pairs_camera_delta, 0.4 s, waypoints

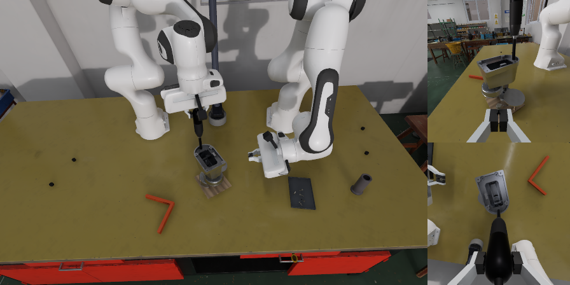R -58 -101 786, 3 67 74, -96 23 -16, 33. L 145 53 880, -98 15 14, 0 -70 72, 2. Camera 884, -4 -67 -74

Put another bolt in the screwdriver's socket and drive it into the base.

R: position x=+0 y=+2 z=+3 rotation rx=+0.0 ry=+0.2 rz=-0.1 grip=-10 | L: position x=-17 y=+2 z=+1 rotation rx=+3.6 ry=-1.5 rz=+0.1 grip=-1
